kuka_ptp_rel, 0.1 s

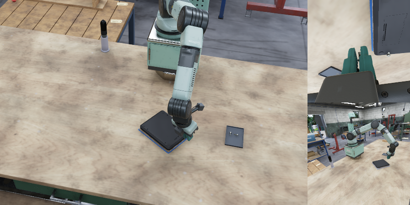R joints -22 65 -16 78 36 57 20, 505 140 71, -25 20 -95, -52 -85 -4, 8. Camera 1547 169 1249, -71 -12 -69, -20 98 3

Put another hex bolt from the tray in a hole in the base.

PTP_REL {A1 3.37, A2 1.67, A3 0.26, A4 -3.80, A5 -0.34, A6 4.77, A7 -0.30}
GRIP(6.1)
